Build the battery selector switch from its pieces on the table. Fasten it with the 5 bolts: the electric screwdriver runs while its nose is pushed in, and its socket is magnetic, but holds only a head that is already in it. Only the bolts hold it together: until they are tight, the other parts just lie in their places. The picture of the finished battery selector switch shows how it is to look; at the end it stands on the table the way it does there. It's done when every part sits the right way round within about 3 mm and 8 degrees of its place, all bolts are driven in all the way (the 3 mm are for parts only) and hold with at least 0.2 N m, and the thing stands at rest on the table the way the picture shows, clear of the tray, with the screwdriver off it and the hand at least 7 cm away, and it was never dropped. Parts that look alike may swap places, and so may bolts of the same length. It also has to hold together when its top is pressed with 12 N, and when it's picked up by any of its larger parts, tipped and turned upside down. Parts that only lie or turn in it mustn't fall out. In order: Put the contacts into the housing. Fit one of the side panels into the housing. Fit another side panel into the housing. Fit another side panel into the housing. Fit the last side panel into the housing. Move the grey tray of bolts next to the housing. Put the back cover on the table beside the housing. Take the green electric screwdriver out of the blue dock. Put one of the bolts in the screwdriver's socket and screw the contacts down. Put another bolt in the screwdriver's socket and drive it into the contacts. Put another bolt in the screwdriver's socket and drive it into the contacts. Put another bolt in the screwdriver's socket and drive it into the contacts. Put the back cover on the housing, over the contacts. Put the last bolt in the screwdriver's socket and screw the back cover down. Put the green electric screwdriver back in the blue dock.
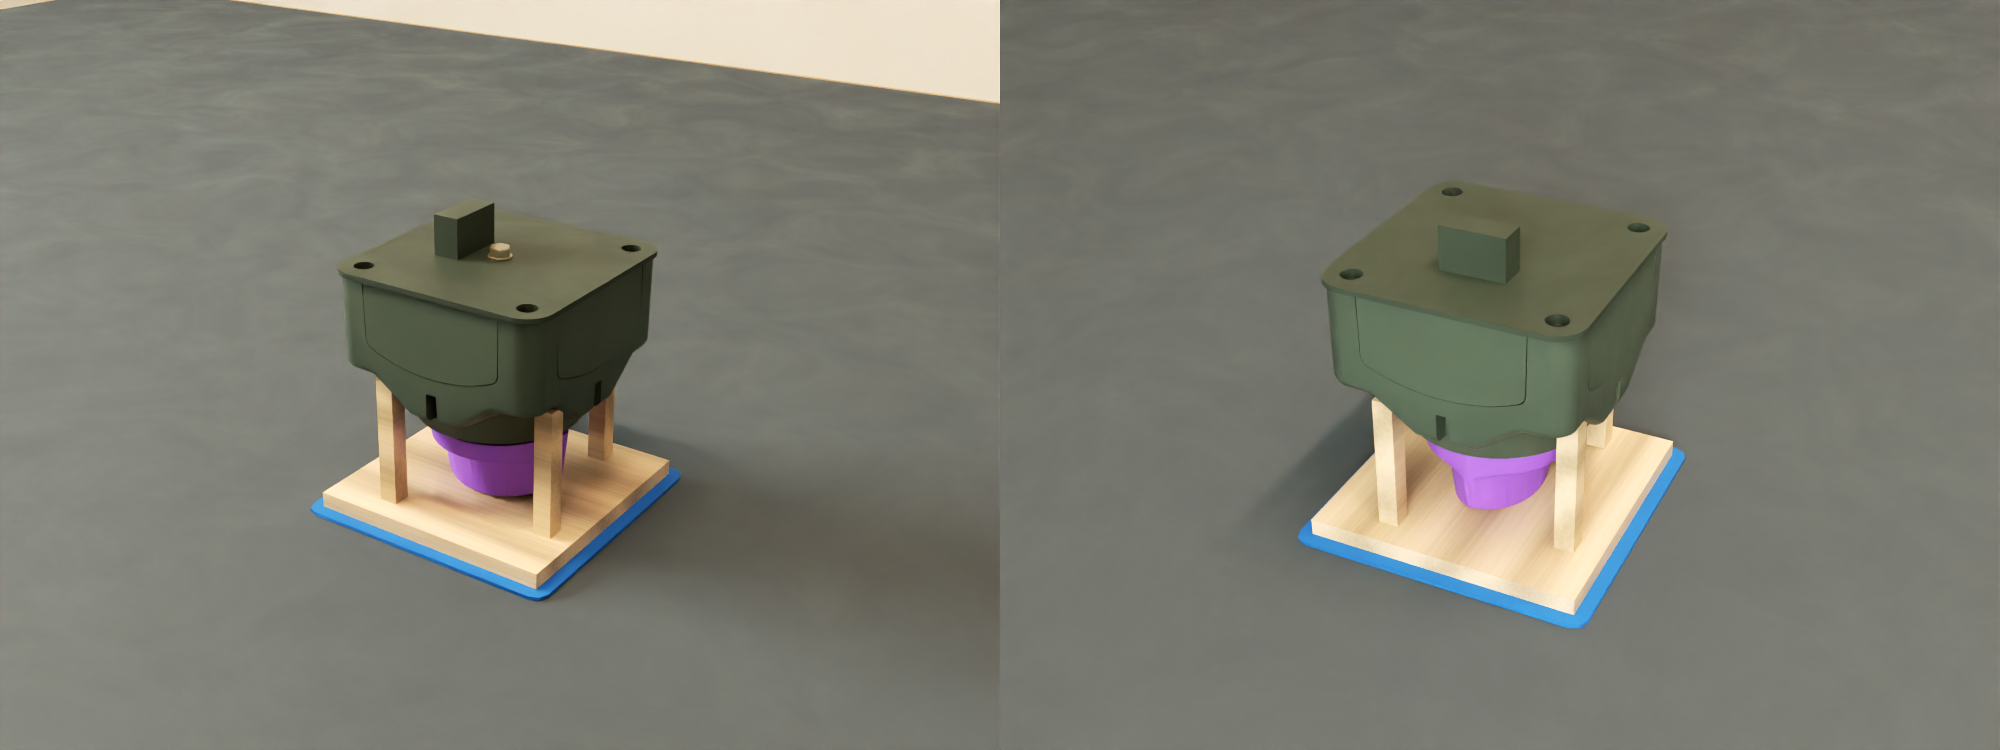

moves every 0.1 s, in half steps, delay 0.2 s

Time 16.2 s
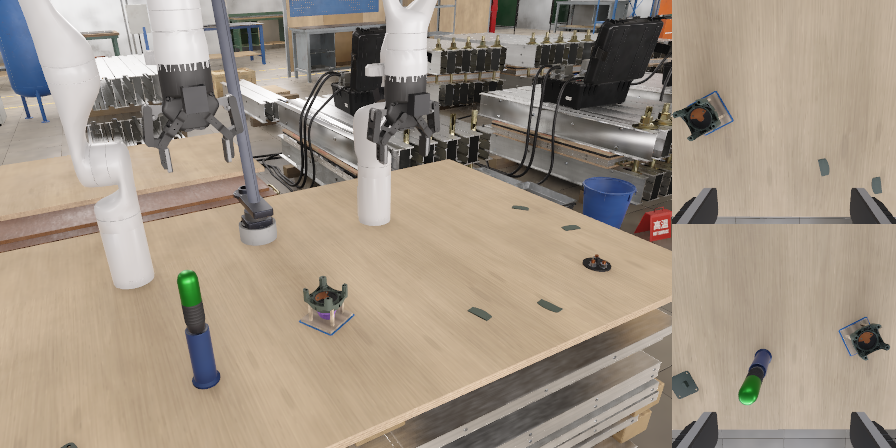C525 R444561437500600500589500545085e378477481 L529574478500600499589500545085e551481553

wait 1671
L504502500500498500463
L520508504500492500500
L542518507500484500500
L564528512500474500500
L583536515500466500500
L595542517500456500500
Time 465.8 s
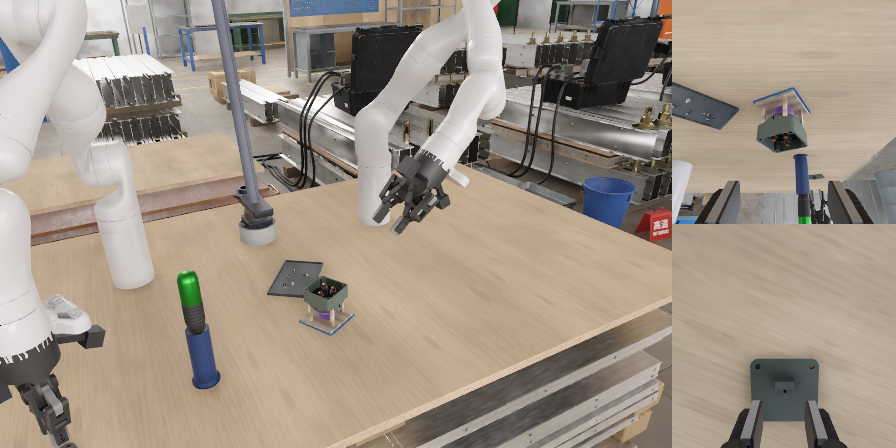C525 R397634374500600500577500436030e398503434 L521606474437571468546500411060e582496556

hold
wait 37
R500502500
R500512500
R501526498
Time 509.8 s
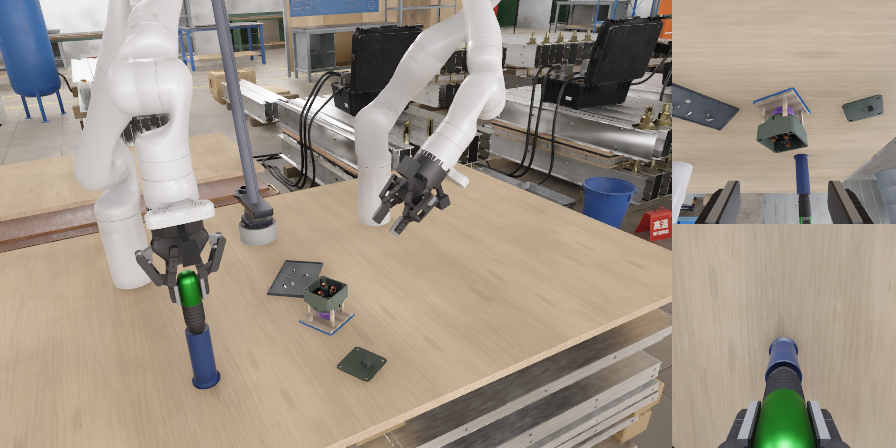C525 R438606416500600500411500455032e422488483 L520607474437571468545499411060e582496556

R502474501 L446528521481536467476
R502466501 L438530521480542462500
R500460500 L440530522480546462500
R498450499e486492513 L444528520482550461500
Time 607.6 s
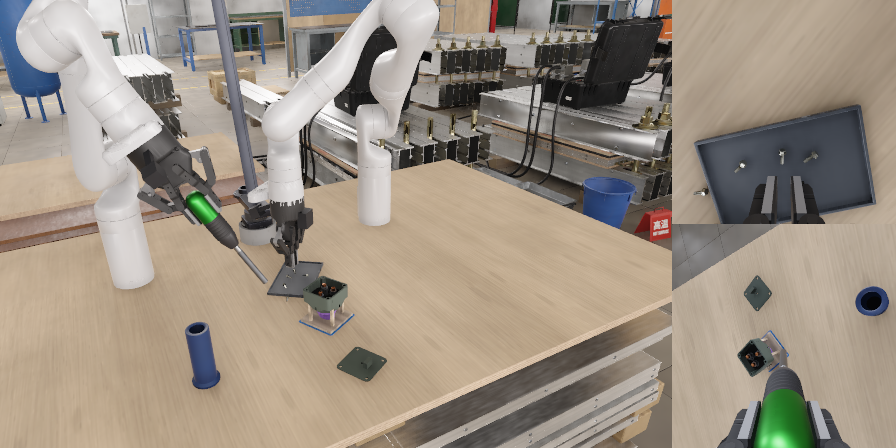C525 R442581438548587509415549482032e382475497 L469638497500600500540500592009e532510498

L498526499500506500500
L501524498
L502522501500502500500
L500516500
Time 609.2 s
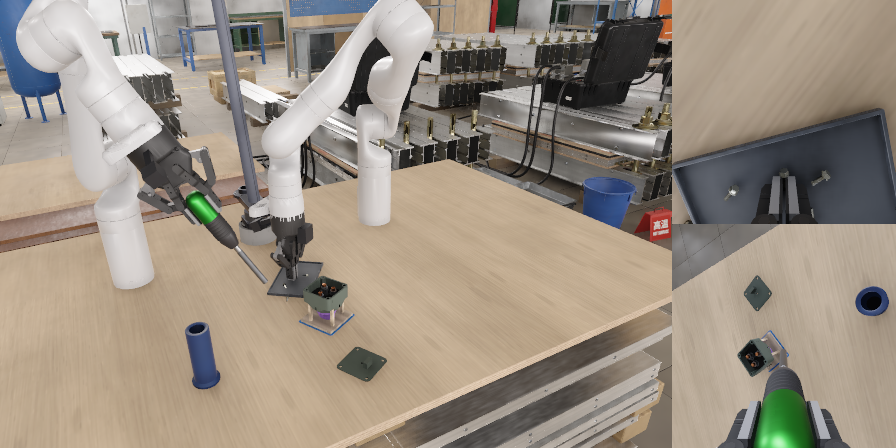C525 R442581438548587509415549482032e382475497 L469647496500600500544500590002e528515493

hold
hold
hold
hold
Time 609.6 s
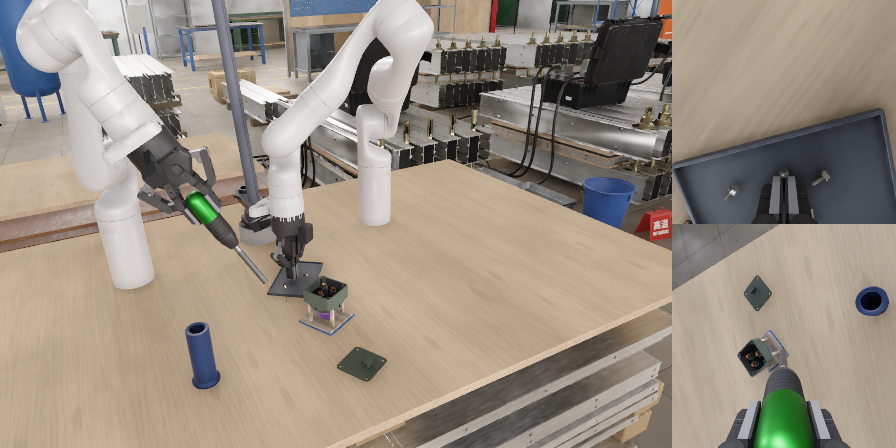C525 R442581438548587509415549482032e382475497 L469647496500600500544500590001e528515493

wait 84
L500498500
L500494500
L500486500
L499476497499498502500
L499460486499496506500e533482518
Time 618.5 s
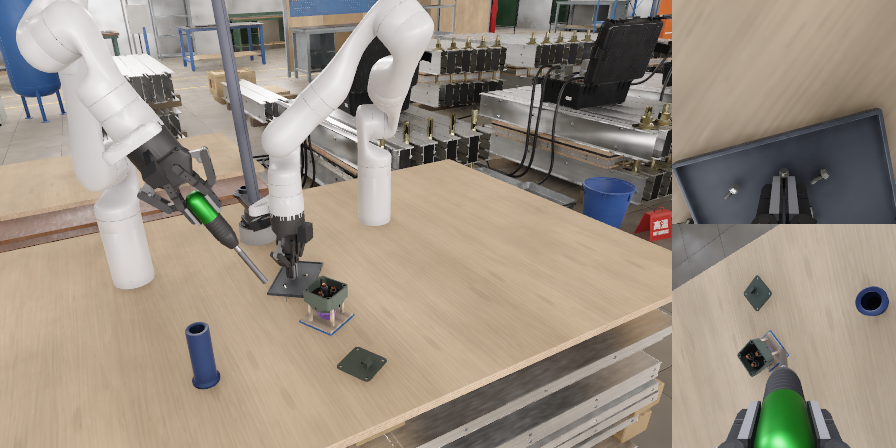C525 R442581438548587509415549482032e382475497 L469646496500600500544500590001e529515493

L500448470498490512500
L502446442497480526500
L502450421498472538500
L506460410500466546500e638530522
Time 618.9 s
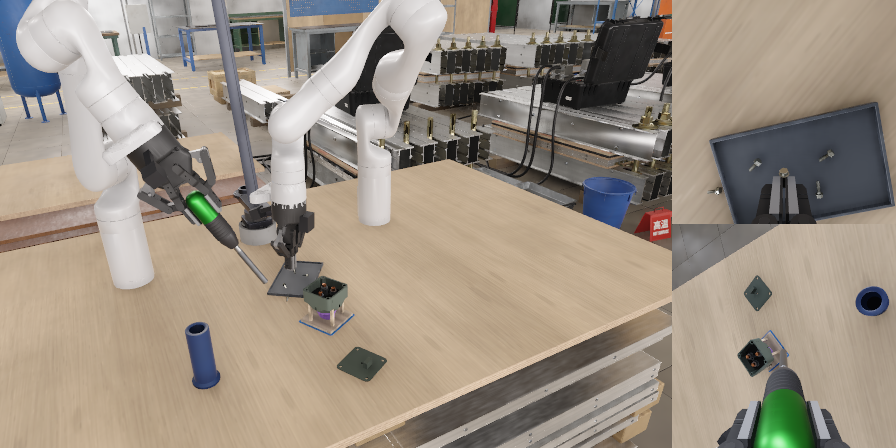C525 R442581438548587509415549482032e382475497 L469637492493600498539504592001e535511497

L503470411502464551500
L505476407503464554500
L503480406505466553500
L503482402510468553500
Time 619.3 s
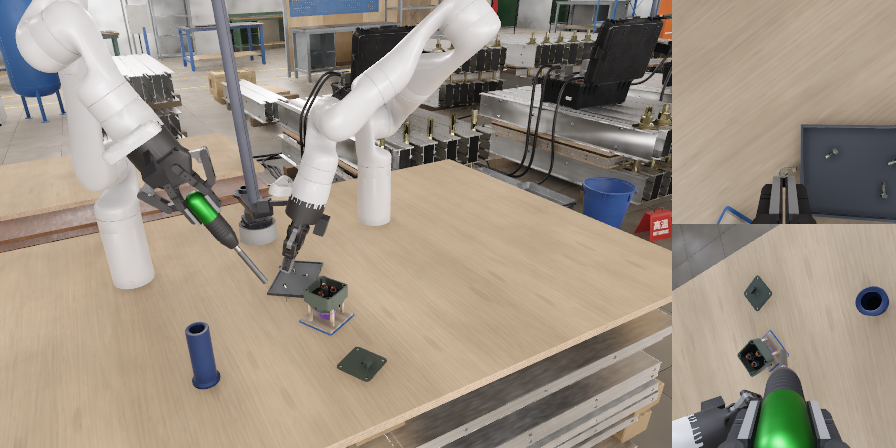C525 R442581438548587509415549482032e382475497 L469629474462592493513513598001e561515502

L504482404511472551500e608642497
L504488416509478541500
L502492433507484529500
L499496452506490519500
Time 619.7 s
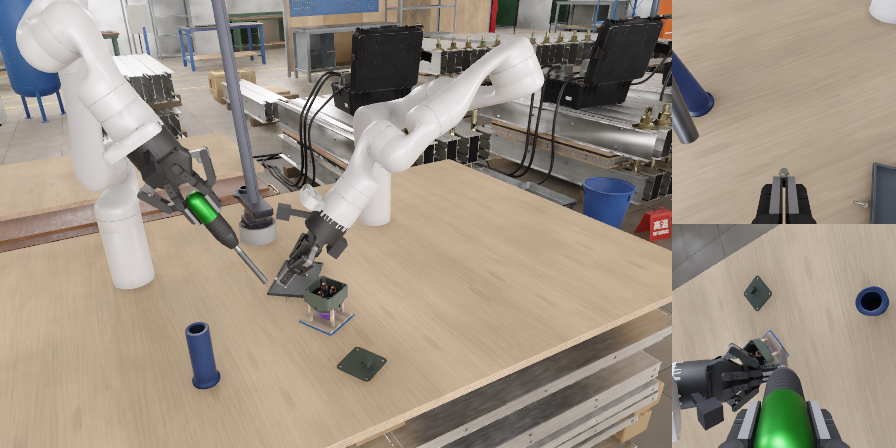C525 R442581438548587509415549482032e382475497 L470625452432572486485505599001e589545503

L501498464502494513500
L500498479e509532496
L499496488
L499498493
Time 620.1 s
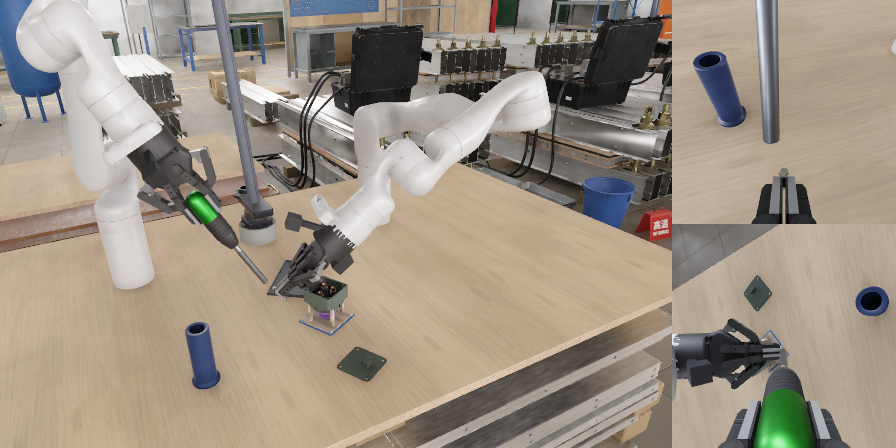C525 R442581438548587509415549482032e382475497 L471624444426566485480501598001e592554502

L500500496
L500500496
hold
hold
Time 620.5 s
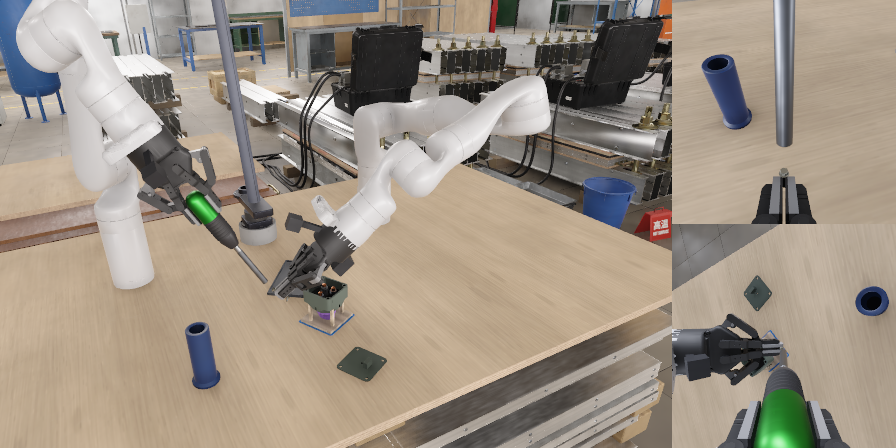C525 R442581438548587509415549482032e382475497 L471624443426566484480501598001e592556501

hold
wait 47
L498496499
L493492501
L488488501
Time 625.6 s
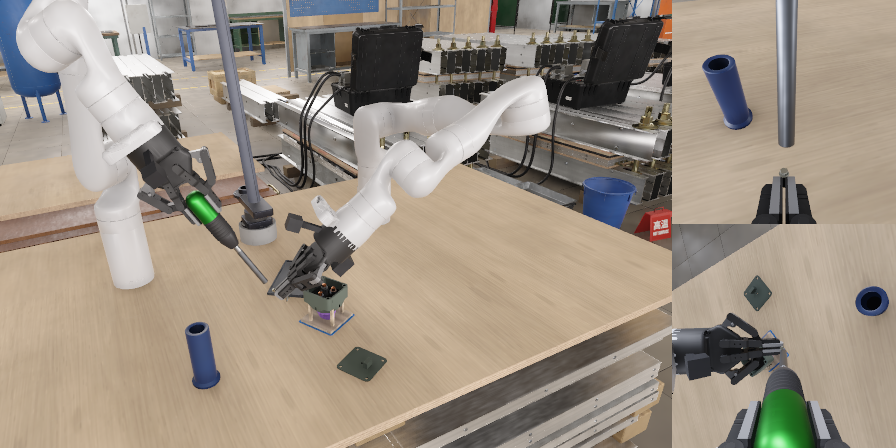C525 R442581438548587509415549482032e382475497 L471624443426566484480501598001e592556501

L490490501
L494492499
L496492500
L496492500
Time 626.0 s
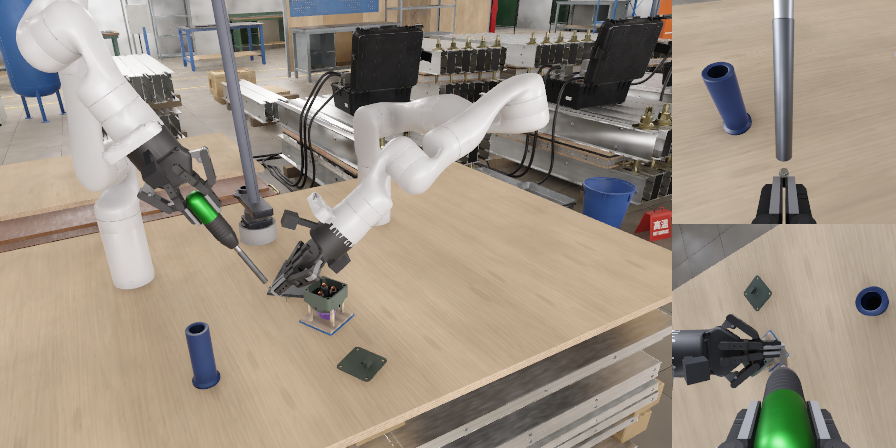C525 R442581438548587509415549482032e382475497 L469622443426566484480501598001e590555500

hold
L498498499
L498498499
L498496499
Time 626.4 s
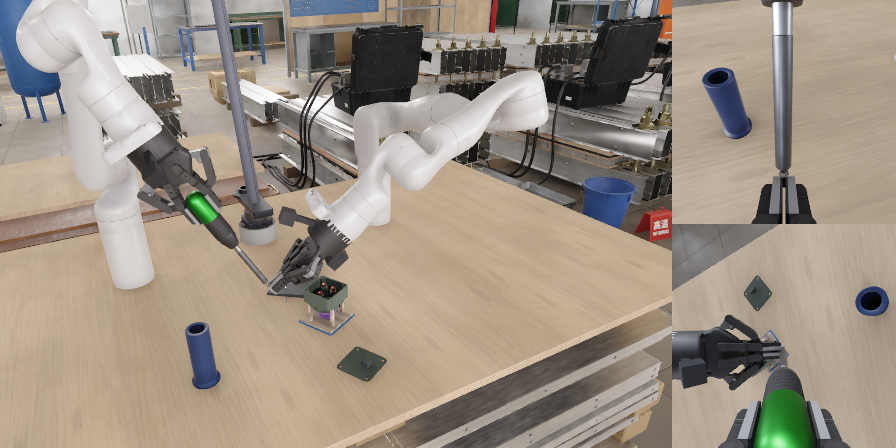C525 R442581438548587509415549482032e382475497 L468621443426566484480501598001e590553500

L498496499
L498496499
L499498497
L499498497
